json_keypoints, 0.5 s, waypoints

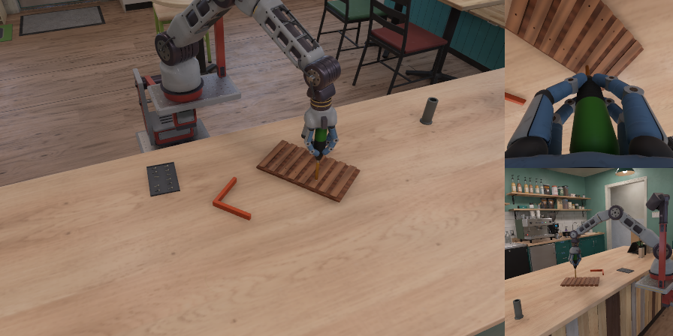R 926 275 154, 7 5 -100, 27 96 6, 6, tips 20 -10 145, 18 13 146, -18 12 145, -18 -11 145. Base. Camera 1757 -284 928, -70 28 -66, 38 93 0
{"arm": {"points": [918.6, 268.8, 273.3, 922.8, 261.9, 152.8, 930.0, 287.3, 154.5], "thumb": [20.4, -9.6, 144.7], "index": [18.4, 12.8, 145.7], "middle": [-18.4, 12.2, 144.8], "ring": [-18.4, -11.3, 145.4]}, "base": [0.0, 0.0, 0.000]}

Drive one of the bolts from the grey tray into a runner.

{"arm": {"points": [918.6, 268.8, 269.3, 923.7, 265.0, 149.0, 929.1, 284.2, 150.3], "thumb": [18.5, 2.7, 138.8], "index": [18.4, -10.0, 135.3], "middle": [-18.4, -6.3, 135.5], "ring": [-18.4, 10.5, 134.7]}, "base": [0.1, 1.0, 0.000]}
